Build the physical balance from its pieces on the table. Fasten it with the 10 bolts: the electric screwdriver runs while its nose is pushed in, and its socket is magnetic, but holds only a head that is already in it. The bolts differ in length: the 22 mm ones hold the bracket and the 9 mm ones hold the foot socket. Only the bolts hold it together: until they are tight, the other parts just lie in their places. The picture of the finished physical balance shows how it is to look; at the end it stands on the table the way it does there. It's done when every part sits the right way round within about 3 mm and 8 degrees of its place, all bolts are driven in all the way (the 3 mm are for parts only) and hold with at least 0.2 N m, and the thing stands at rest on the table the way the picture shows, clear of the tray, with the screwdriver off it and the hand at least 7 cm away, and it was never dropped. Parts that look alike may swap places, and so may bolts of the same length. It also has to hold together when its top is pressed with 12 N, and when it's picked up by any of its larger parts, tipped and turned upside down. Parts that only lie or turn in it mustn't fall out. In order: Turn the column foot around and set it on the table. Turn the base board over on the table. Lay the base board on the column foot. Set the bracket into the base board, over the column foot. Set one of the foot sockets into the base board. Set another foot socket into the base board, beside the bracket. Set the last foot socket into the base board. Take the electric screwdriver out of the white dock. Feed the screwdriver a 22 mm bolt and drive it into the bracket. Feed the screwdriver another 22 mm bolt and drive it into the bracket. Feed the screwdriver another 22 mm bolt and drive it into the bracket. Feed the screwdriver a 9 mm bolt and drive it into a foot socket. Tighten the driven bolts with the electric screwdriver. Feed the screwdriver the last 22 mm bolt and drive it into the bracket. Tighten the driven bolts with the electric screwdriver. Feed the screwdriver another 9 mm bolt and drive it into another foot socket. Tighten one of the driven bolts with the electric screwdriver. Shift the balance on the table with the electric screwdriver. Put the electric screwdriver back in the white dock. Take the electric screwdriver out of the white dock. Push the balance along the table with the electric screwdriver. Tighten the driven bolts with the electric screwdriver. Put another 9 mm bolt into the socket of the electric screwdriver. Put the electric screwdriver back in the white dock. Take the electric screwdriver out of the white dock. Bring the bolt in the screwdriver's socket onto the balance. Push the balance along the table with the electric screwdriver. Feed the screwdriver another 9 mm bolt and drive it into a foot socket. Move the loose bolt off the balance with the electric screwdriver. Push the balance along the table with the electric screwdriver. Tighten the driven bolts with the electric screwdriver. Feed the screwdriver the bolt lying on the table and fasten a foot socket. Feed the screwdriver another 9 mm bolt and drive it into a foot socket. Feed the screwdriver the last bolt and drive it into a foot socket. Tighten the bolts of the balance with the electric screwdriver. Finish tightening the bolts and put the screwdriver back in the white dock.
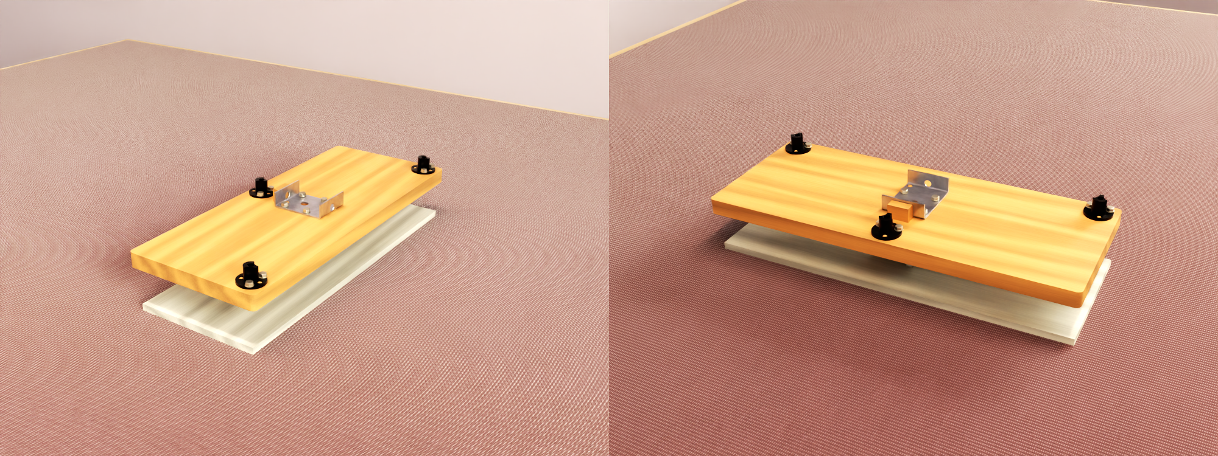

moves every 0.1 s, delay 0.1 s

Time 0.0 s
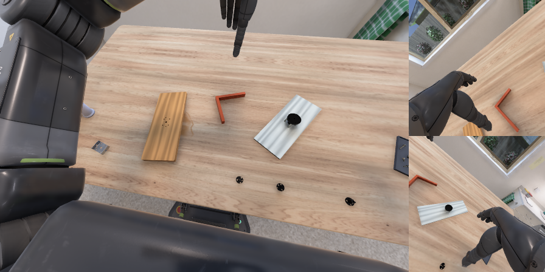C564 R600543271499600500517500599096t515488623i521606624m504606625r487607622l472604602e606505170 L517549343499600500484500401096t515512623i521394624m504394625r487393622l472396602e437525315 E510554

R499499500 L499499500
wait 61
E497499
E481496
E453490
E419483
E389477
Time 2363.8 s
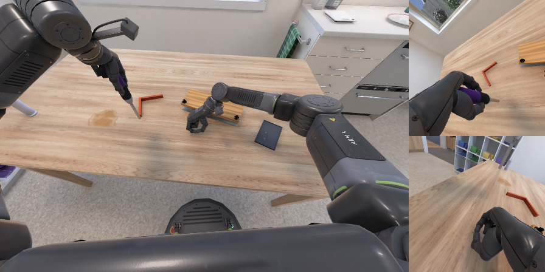C558 R492636342497595469400498503000t518538606i520551608m507544566r490542559l478541554e576571313 L436571342495599490529492405023t515473623i523435625m506435625r490457556l478458551e384552285 E497553

hold
hold
hold
Lt501480494
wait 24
R501499499500501500500 L502498499500500499500
R502499499500504500500 L504498499500500498500e499498499
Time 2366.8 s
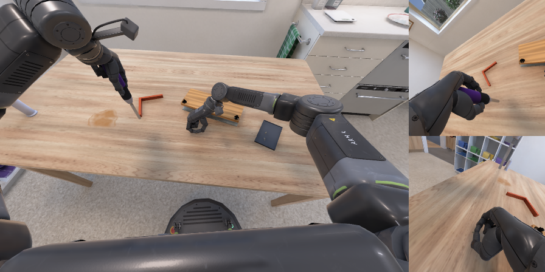C558 R492636342497595469400498503000t518538606i520551608m507544566r490542559l478541554e576571313 L436571342495599490529492405023t515473623i523435625m506435625r490457556l478458551e384552285 E497553

R504499499500507500500 L508498498500500495500e498495498
R506499498500512501500 L514498498500500492500
R509499497500517501500 L520500497500499488500e500501500
R512499498500522501500 L526502497499499484500
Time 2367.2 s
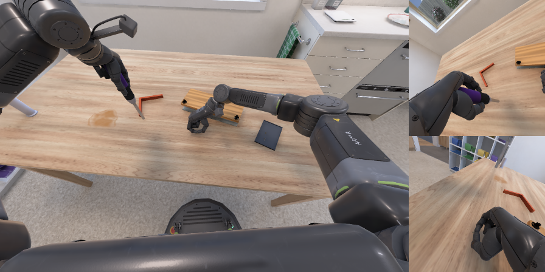C558 R494636342493595469401498516000t518538606i520551608m507544567r490542559l478541554e583570311 L440571342504599490528489405023t515473623i523435625m506435625r490457556l478458551e384551285 E497553

R513499497500525501500e528485493 L528505497499500481500
R513500496500527501500 L528509497499500479500
R512499496500527502500 L524513497500499479500
R511499497499524502500 L518516498500499480500e494526488
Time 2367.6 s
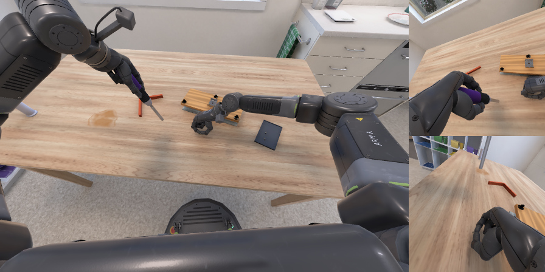C558 R497636342484595473411497545000t518538606i520551608m507544567r490542559l478541554e591565309 L451574341526596488525481405023t515473623i523435625m506435625r490457556l478458551e383555284 E497553

R510498497499521501500 L513519499499499481500
R509499496498521501500e512495494 L510526499499500481500
R509499494499522501500 L508532498500500480500
R511500495499524501500i500498499 L507538496500499478500
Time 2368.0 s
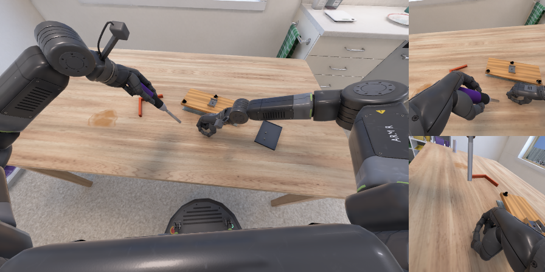C558 R501636340473594479431497573000t518538606i520551608m507544567r490542559l478541554e599561305 L458584341554583487519473406023t515473623i523435625m506435625r490457556l478458551e379568275 E497553

R512499496499526501500 L506543496499499476500
R513499497499528501500t501503498 L506546497499499476500
R513499497499529501500 L507546498500500477500
R512499497499528502500 L509540498502500480500
